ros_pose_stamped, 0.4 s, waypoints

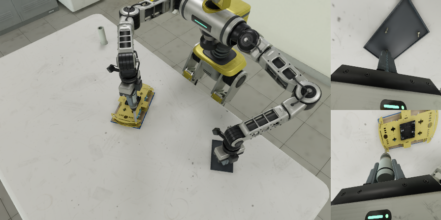R 522 32 974, 1 0 -100, -84 -55 -1, 35. L 355 435 789, 0 0 -100, -95 32 0, 2. Base. Camera 858 651 1822, -38 -46 -80, -76 65 -1
right_pose: {position: {x: 0.5221, y: 0.0322, z: 0.9741}, orientation: {x: -0.879, y: 0.476, z: -0.004, w: 0.003}}
right_gripper: {position: 0.0347}
left_pose: {position: {x: 0.3548, y: 0.4348, z: 0.7891}, orientation: {x: -0.582, y: 0.813, z: 0.000, w: 0.002}}
left_gripper: {position: 0.0023}
base: {forward: 0.0000, left: 0.0000, turn_left: 0.000}

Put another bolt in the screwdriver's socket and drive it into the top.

right_pose: {position: {x: 0.5225, y: 0.0319, z: 0.9670}, orientation: {x: -0.879, y: 0.476, z: -0.001, w: 0.002}}
right_gripper: {position: 0.0246}
left_pose: {position: {x: 0.3539, y: 0.4118, z: 0.8236}, orientation: {x: -0.593, y: 0.804, z: -0.038, w: -0.030}}
left_gripper: {position: 0.0044}
